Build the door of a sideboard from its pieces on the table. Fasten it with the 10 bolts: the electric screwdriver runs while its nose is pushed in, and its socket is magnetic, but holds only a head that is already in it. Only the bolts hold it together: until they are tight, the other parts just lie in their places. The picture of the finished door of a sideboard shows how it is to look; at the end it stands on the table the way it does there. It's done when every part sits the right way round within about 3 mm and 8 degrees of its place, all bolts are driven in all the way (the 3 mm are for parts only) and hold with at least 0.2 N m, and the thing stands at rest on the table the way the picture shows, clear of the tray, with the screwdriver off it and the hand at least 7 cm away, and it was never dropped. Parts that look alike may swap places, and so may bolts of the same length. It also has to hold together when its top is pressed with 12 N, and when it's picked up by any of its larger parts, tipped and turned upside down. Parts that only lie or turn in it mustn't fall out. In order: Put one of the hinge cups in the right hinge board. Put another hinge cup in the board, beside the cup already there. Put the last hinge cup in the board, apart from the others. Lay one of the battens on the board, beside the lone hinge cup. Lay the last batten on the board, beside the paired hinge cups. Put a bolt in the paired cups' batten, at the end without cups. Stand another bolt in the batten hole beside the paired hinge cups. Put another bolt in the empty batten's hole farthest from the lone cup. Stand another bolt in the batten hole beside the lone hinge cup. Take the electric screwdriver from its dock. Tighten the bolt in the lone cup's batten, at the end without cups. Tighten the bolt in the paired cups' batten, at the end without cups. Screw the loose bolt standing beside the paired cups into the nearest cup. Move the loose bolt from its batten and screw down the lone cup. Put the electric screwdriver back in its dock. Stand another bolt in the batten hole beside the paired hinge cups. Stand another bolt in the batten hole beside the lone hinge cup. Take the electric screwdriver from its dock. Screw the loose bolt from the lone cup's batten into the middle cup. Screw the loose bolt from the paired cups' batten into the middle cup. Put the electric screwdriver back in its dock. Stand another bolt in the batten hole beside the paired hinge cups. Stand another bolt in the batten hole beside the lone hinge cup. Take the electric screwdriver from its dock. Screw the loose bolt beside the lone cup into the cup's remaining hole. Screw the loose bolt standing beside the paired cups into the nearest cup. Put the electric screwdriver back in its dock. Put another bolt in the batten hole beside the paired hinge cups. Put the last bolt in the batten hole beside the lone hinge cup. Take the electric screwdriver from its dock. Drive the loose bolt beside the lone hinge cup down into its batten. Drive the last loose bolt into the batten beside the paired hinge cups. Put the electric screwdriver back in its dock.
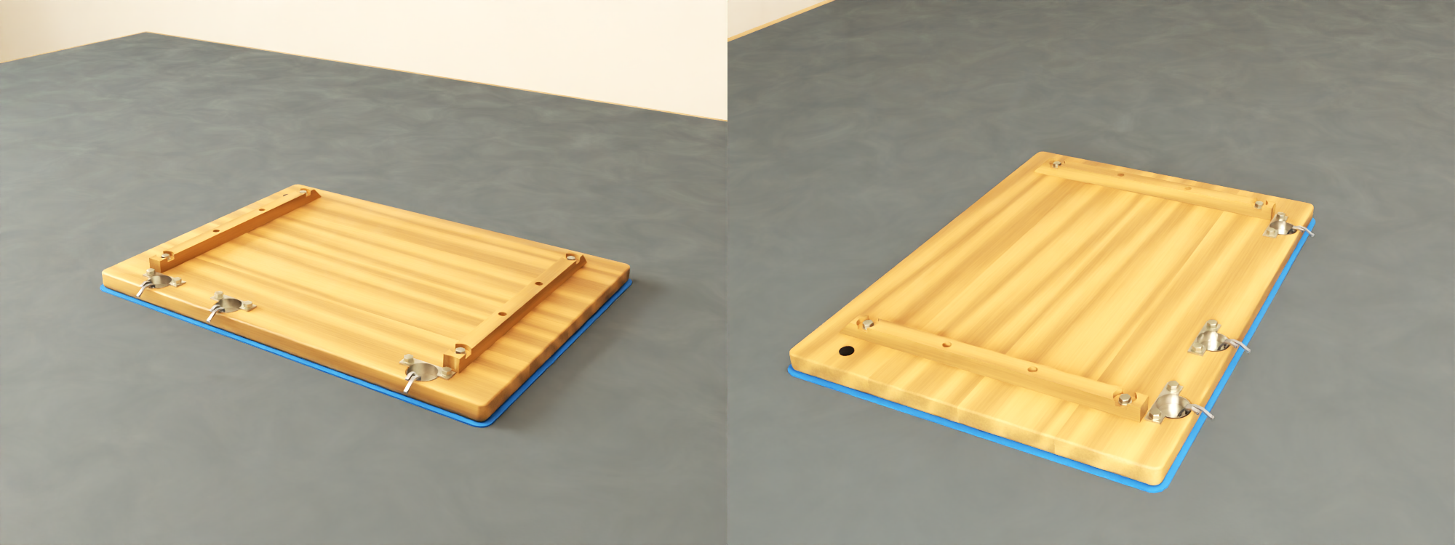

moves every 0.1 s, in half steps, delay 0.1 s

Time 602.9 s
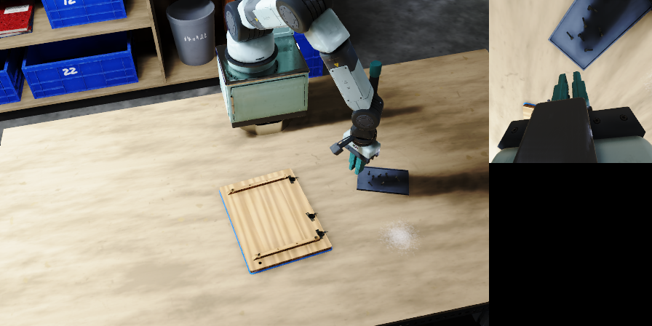C545 R566778513499600508568507427011e525650522

R578522508496466493500
R561522508497476497500
R545524506
R528522504
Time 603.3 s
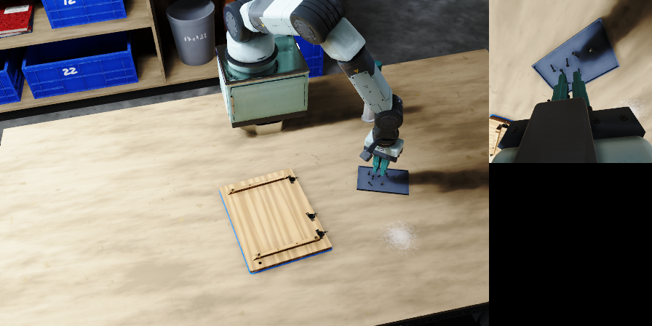C545 R583783514504600506584500446011e533658521

R515516501
R506510499
R502504500
hold
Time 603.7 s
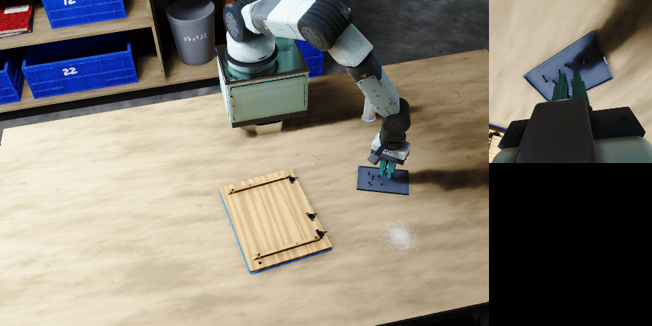C545 R587786515504600506585500447011e537662522

hold
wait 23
R497502495499500502500
R491504486497500503500
R485508479495498503500
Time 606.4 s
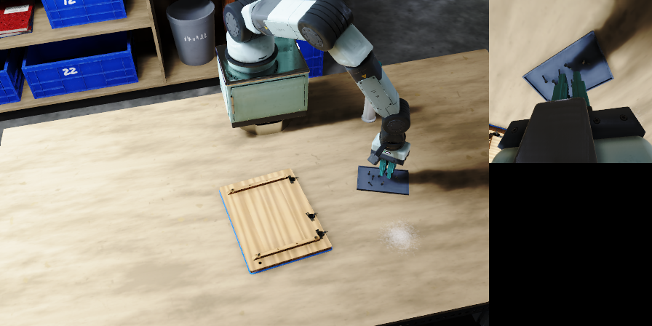C545 R586786514503600505585500447011e537662522

R481514472493498504500
R484522477493498504500
R490524484
R494518493
